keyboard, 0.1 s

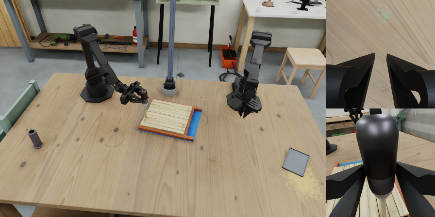R -99 836 1017, 85 24 -47, -48 1 -88, 36. L 398 854 907, 0 100 -1, 61 -1 -79, 17. Camera 1005, 0 66 75, 100 0 0

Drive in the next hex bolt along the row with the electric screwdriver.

R> x4 L> x1
